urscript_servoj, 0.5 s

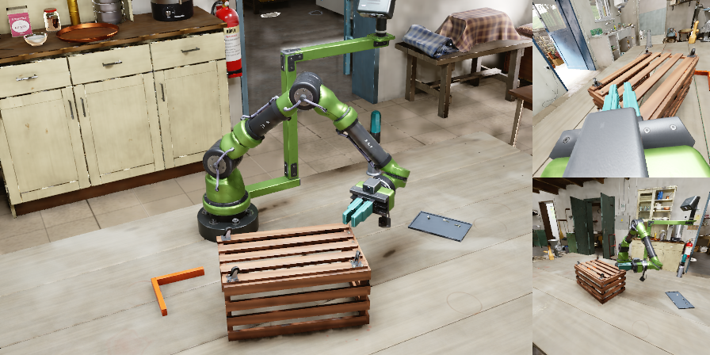R joints -45 43 7 97 -121 131 96, 391 157 189, 47 -88 -7, -88 -47 0, 12. Camera 1514 -548 981, -81 36 -46, 42 90 -4
servoj([-0.7916, 0.7551, 0.1135, 1.6918, -2.1048, 2.2870, 1.6738])
rq_move(223)

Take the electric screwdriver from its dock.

servoj([-0.8089, 0.6734, 0.1931, 1.6660, -1.9782, 2.2299, 1.2321])
